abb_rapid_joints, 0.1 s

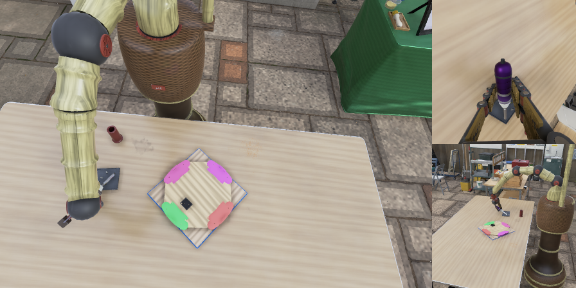R joints 6 65 21 56 -31 55 -132, 691 -189 63, -23 -40 -89, -47 -75 46, 34. Torso joints 367. Base. Camera 858 241 959, -45 4 -89, -7 99 8
MoveAbsJ [6.2,64.8,20.7,55.5,-31.3,54.6,-132.4], vmax, fine, tool0;
g_MoveTo 33.7;
Set_torso [367.0];
Set_base [0.0,0.0,0.0];

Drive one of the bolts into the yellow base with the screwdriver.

MoveAbsJ [6.1,64.6,20.7,55.7,-31.3,54.7,-132.5], vmax, fine, tool0;
g_MoveTo 20.5;
